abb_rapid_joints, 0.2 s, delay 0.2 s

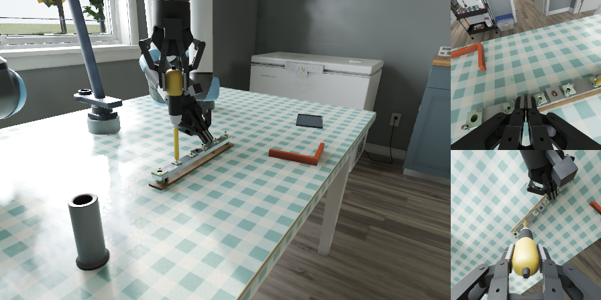R joints 27 -3 111 109 90 -108, 399 -96 227, 1 0 -100, 71 71 1, 36. L joints 48 31 139 214 120 -160, 385 37 55, 77 -11 -63, -23 -97 -11, 2. Camera 843 -585 342, -49 78 -39, 84 54 3
T_ROB_R: MoveAbsJ [27.2,-3.4,111.5,108.6,90.2,-107.7], vmax, fine, tool0;
T_ROB_R: g_MoveTo 36.0;
T_ROB_L: MoveAbsJ [48.2,31.5,139.2,213.8,120.1,-160.4], vmax, fine, tool0;
T_ROB_L: g_MoveTo 1.6;

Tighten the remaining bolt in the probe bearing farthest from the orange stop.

T_ROB_R: MoveAbsJ [27.2,-3.3,112.1,109.4,90.2,-107.8], vmax, fine, tool0;
T_ROB_R: g_MoveTo 24.5;
T_ROB_L: MoveAbsJ [48.0,32.2,138.9,213.9,120.0,-160.5], vmax, fine, tool0;
T_ROB_L: g_MoveTo 6.0;
